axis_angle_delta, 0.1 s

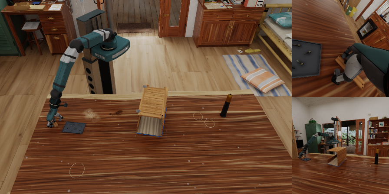R 148 -687 4, 12 13 -98, -8 -99 -14, 29, tips 16 16 107, 16 78 108, 6 44 74. Base. Camera 1282 -1170 1282, -42 59 -69, 81 59 1

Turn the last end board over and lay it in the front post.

position: 0.5 0.0 -0.1; rotation: -0.67 -0.49 -0.56 3.6; thumb: 0.0 0.0 0.0; index: 0.0 0.0 0.0; middle: 0.0 0.0 -0.1
base: 0.0 0.0 0.0
